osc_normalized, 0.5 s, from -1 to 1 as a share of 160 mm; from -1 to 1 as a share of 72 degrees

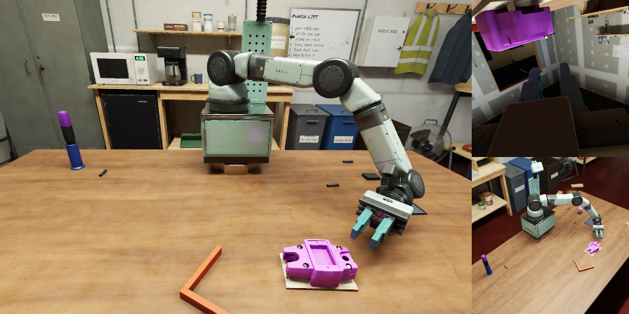R 525 236 855, 63 -76 -15, 77 63 0, 26. Camera 877 -56 1187, -91 6 -41, 5 100 3

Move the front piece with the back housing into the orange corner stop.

[0.013, -0.029, 0.138, 0.110, 0.073, -0.099, 0.45]
